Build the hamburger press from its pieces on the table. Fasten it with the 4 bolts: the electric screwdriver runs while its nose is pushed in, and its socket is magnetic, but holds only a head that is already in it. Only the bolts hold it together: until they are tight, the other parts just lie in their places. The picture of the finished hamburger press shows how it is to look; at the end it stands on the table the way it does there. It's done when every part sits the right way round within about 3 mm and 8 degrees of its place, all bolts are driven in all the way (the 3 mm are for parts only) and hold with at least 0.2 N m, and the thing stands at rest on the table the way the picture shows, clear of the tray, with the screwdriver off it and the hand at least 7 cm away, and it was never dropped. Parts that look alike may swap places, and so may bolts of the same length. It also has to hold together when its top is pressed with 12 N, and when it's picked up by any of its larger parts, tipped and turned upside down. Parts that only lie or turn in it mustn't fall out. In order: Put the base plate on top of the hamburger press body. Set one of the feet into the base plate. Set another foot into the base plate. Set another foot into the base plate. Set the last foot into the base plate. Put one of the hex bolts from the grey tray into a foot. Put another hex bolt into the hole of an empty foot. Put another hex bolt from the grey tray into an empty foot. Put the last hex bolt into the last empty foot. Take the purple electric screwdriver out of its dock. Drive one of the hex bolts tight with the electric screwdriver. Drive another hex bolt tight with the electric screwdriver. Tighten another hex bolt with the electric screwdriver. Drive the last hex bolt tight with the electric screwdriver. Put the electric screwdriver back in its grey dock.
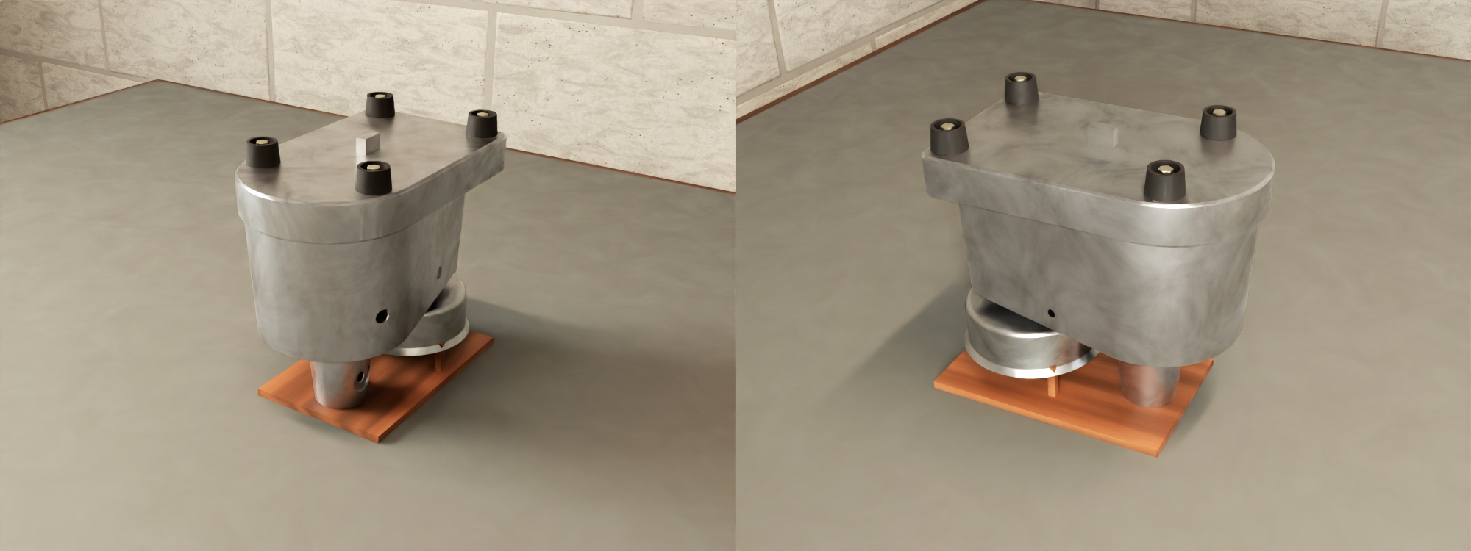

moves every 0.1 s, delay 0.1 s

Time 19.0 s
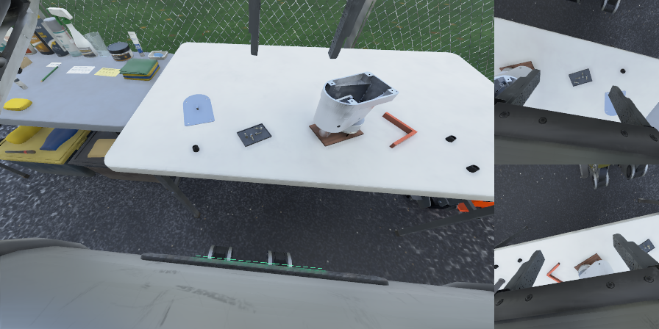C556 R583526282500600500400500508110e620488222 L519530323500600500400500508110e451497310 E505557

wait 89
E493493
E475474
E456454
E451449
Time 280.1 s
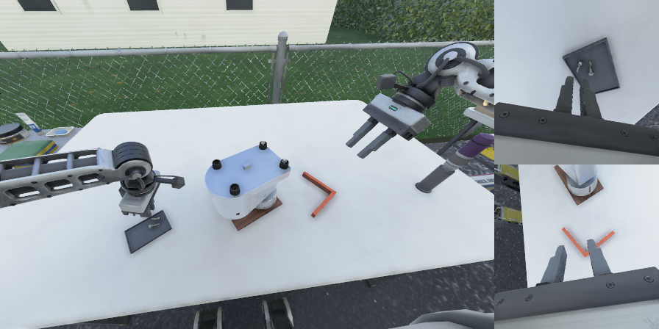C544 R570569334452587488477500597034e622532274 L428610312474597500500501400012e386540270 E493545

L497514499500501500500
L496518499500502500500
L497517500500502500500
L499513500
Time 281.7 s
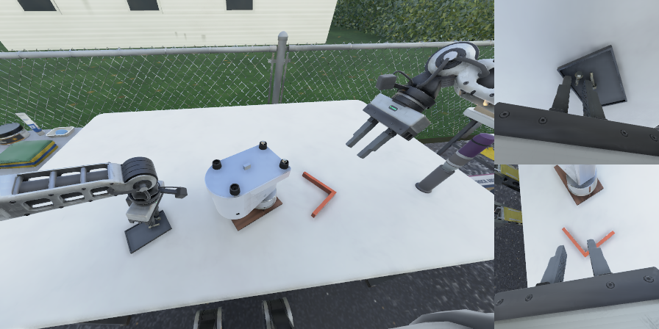C544 R570569334452587488477500597034e622532274 L428620312474597501498500400019e387545270 E493545

L507502500
L506502500
L504502500
hold
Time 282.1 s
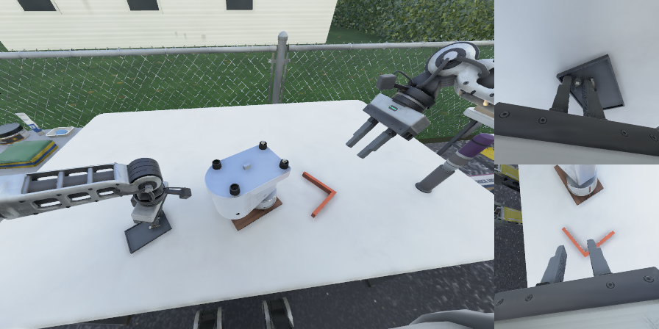C544 R570569334452587488477500597034e622532274 L430620312474597501498500400019e388545271 E493545

hold
L501501500500500500481
hold
hold
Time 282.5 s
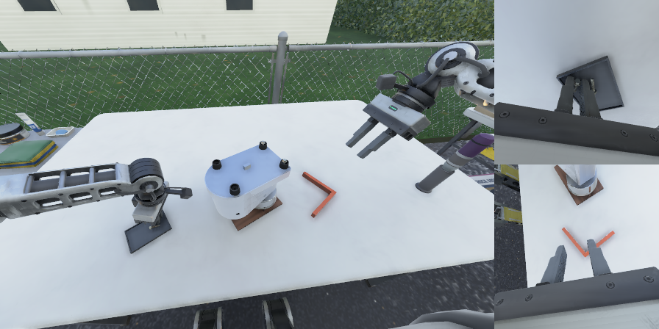C544 R570569334452587488477500597034e622532274 L431620312474596501498500400010e389546272 E493545

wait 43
L500500500
L500497500
L500492500500500499500
L500483500500500498500
L502475499500501497500
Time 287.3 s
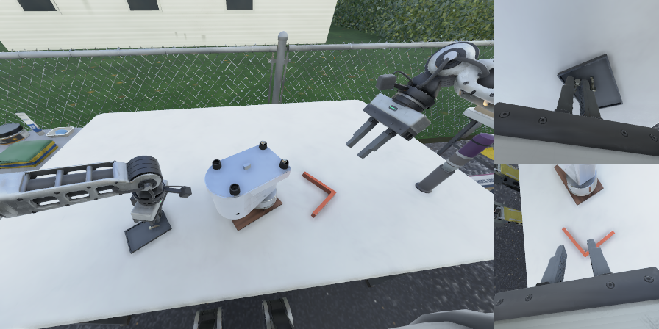C544 R570569334452587488477500597034e622532274 L431618312475597501498500400010e388545271 E493545

L505466498499502494500
L509460497499502490500e490480490
Re500501500 L514456496499502486500
L520455495499503483500
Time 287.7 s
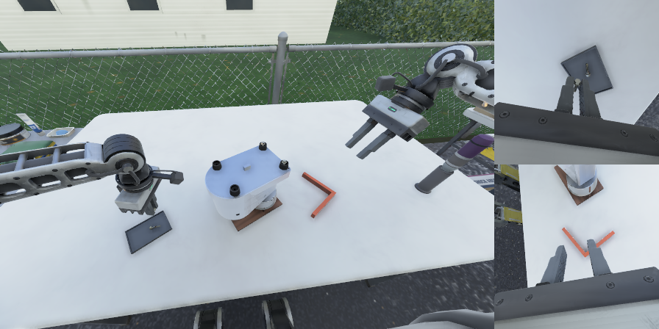C544 R570570334451587488477500597034e622533274 L434603311486599501495500400010e385540268 E493545

L525457494498503480500e492487489
L531459495498503479500
L536462495498503478500
L540464495497502479500
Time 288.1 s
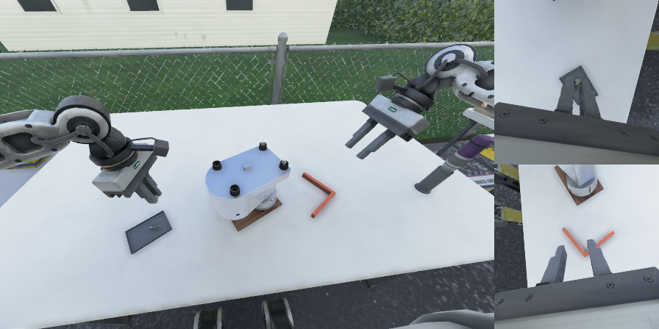C544 R570569334452587488477500597034e622533274 L446584309516599499491501400010e381534264 E493545

L542466496498501481500
L543470497498500484500
L543473498498499486500
L544476499499498488500
